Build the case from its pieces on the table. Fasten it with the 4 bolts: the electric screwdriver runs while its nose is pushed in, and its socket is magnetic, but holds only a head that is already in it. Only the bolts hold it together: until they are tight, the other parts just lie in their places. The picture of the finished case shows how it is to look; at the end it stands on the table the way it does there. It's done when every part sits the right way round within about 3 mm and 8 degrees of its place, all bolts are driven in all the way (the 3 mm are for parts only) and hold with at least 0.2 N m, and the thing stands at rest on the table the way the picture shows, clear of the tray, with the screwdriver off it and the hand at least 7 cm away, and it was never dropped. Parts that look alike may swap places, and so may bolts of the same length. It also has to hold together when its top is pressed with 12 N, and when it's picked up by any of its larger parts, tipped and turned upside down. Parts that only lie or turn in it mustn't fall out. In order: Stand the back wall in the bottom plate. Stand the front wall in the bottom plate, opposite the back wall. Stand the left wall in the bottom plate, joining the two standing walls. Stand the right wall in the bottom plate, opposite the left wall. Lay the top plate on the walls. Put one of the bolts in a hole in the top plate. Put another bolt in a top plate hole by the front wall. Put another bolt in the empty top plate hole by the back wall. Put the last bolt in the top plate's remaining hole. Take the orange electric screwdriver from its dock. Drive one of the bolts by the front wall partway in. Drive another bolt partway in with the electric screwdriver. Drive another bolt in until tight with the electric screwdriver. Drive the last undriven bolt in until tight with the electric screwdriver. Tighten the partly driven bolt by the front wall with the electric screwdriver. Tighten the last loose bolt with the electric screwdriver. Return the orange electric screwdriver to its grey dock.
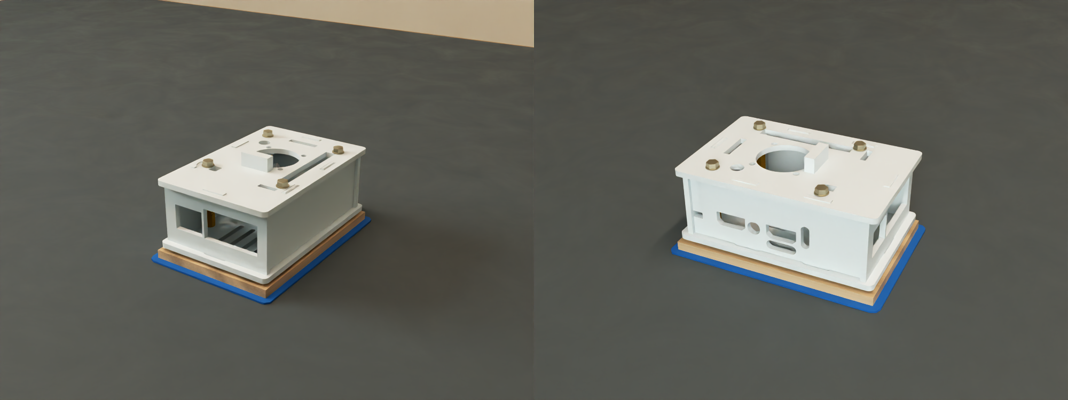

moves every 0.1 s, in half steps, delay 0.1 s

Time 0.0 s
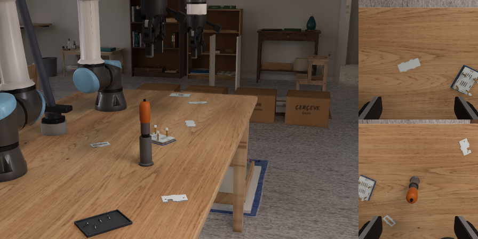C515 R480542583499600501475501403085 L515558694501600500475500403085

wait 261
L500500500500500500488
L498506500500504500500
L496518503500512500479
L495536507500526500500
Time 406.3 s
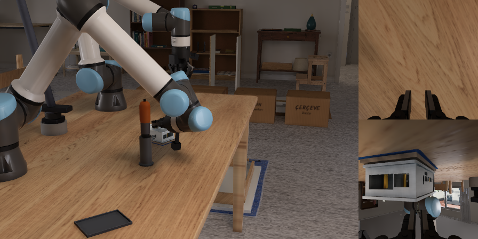C515 R480610642452528583413499450006 L500589711501600500571500430018

hold
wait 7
R500504500
R500508500
R500508500
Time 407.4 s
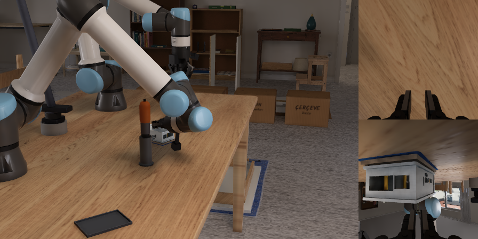C515 R480611642452528583413499450006 L500589711501600500571500430018

R502506500
R502504500
R500504502
R498502502
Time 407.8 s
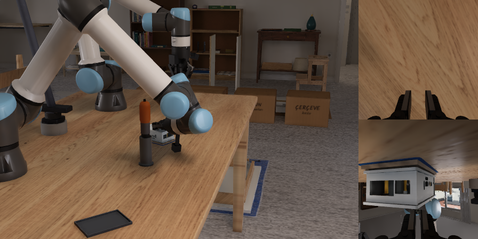C515 R480612642452528583413499450006 L500589711501600500571500430018

R497502505
hold
R498502502
hold
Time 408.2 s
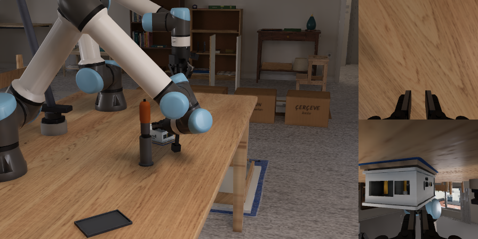C515 R480612643452528583413499450006 L500589711501600500571500430018

R500504500
hold
hold
hold
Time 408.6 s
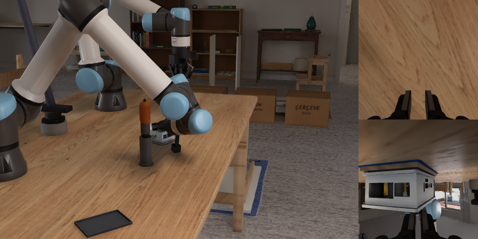C515 R480612643452528583413499450006 L500589711501600500571500430018

hold
hold
hold
hold
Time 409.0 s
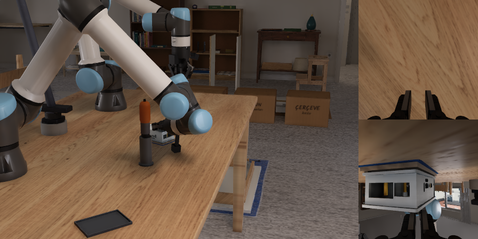C515 R480612643452528583413499450006 L500589711501600500571500430018

R500502500
hold
R500504498
hold
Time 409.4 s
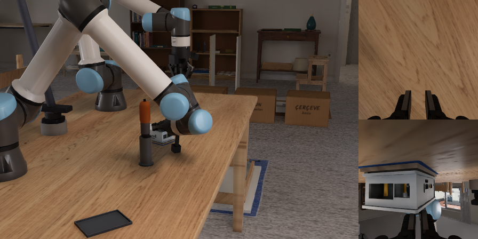C515 R480613643452528583413499450006 L500589711501600500571500430018

hold
hold
hold
hold
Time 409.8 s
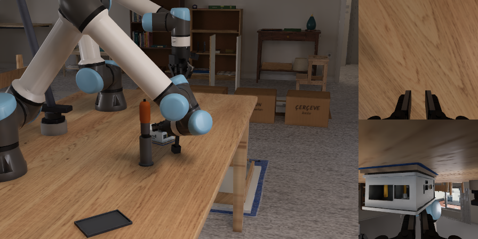C515 R480613643452528583413499450006 L500589711501600500571500430018

hold
hold
hold
hold
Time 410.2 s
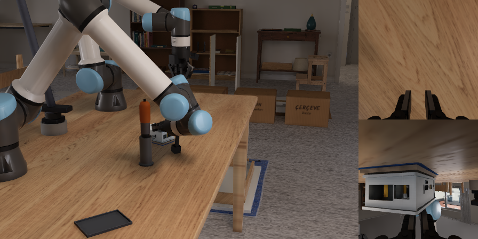C515 R480613643452528583413499450006 L500589711501600500571500430018

hold
hold
hold
hold
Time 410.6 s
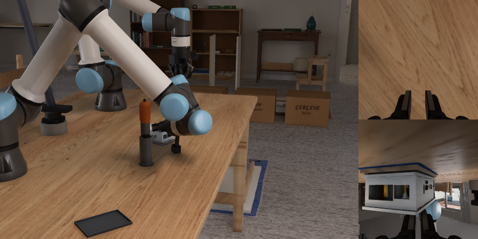C515 R480613643452528583413499450006 L500589711501600500571500430018

hold
hold
hold
hold
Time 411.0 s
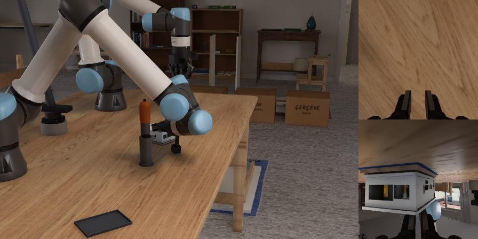C515 R480613643452528583413499450006 L500589711501600500571500430018

hold
hold
hold
hold
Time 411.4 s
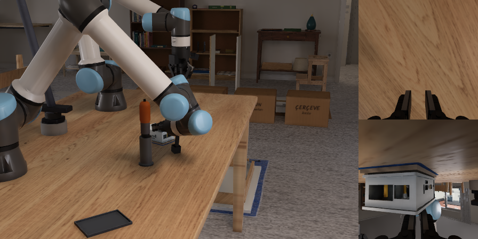C515 R480613643452528583413499450006 L500589711501600500571500430018

hold
hold
hold
hold
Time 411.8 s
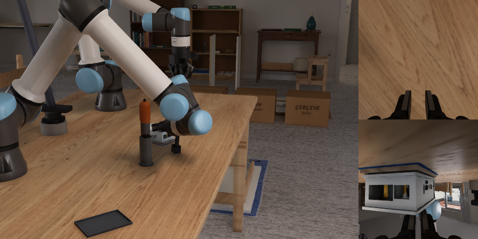C515 R480613643452528583413499450006 L500589711501600500571500430018

hold
hold
hold
hold
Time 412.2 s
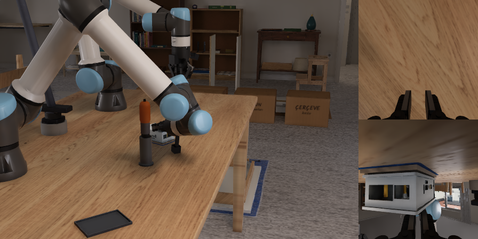C515 R480613643452528583413499450006 L500589711501600500571500430018

hold
hold
hold
hold
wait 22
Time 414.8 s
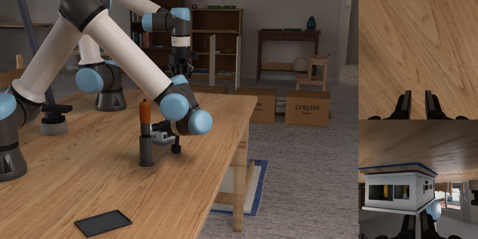C515 R480613643452528583413499450006 L500589711501600500571500430018

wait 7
R500500500500500500507
hold
hold
hold
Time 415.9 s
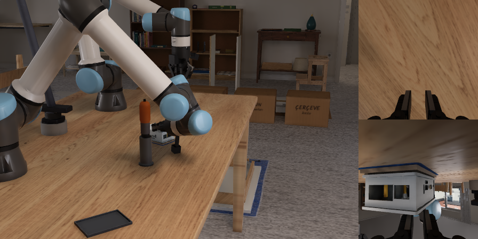C515 R480613643452528583413499450013 L500589711501600500571500430018

hold
R498496500
R500492500
R502484498
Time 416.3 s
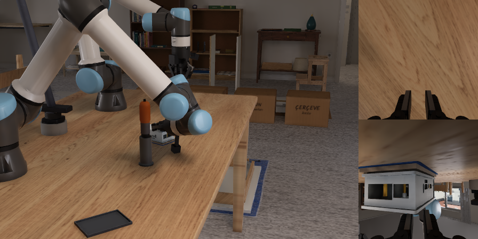C515 R479612643452528583413499450013 L500589711501600500571500430018

R503476493500500500509
R506464485498500500500
R509454476492500499518
R507446465482504499500
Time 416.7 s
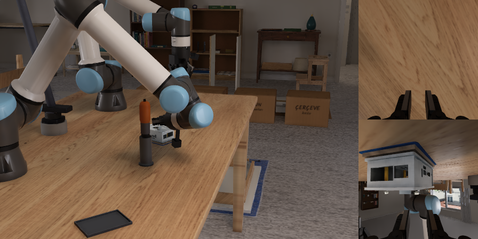C515 R481605639452530582413498450034 L500589711501600500571500430018

R501440451472506500511
R495438442460510500500
R491436439449512499511
R488434435445516498500
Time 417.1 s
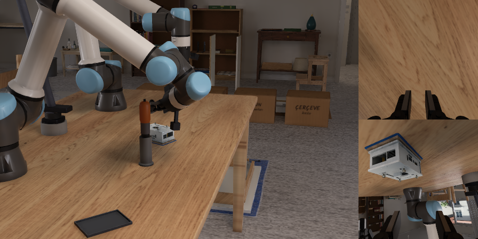C515 R480592628458552574410485459058 L500589711501600500571500430018

R488432433445518494504
R488432433445520494500
R488434433444522492500
R486434433446524490500
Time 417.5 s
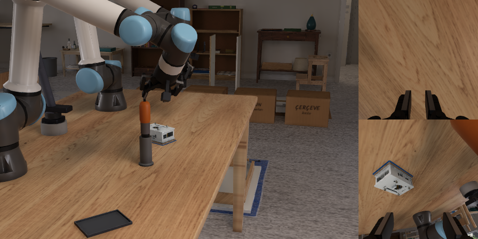C515 R477577613471580552404477481062 L500589711501600500571500430018

R486434435448526488500
R486432433447528486500
R488430431449528485500
R488438435455526484500
